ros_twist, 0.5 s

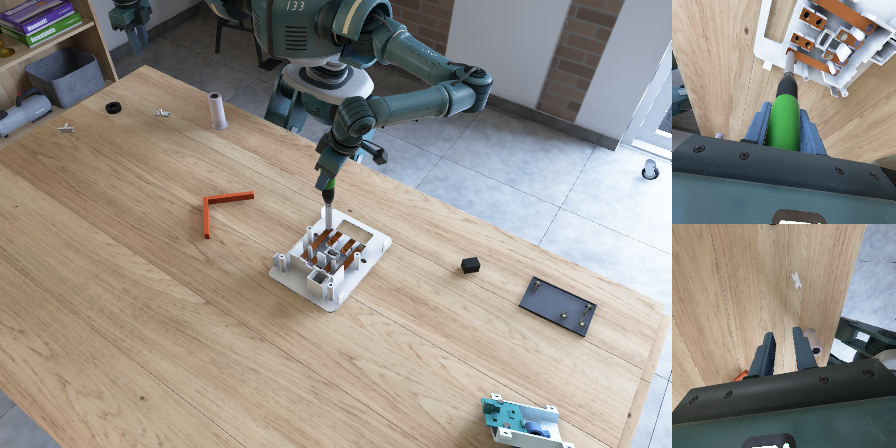R 329 -310 266, -1 1 -100, -97 -26 1, 24. L 398 345 194, 5 -34 -94, 99 15 0, 34. Base. Camera 1104 867 1027, -55 -38 -75, -57 82 0

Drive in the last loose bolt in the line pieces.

right_twist: {linear: {x: 0.000, y: 0.000, z: 0.000}, angular: {x: 0.00, y: 0.00, z: 0.00}}
right_gripper: {position: 0.024}
left_twist: {linear: {x: 0.000, y: -0.004, z: 0.001}, angular: {x: 0.00, y: 0.00, z: 0.00}}
left_gripper: {position: 0.000}
cmd_vel: {linear: {x: 0.000, y: 0.000}, angular: {z: 0.000}}
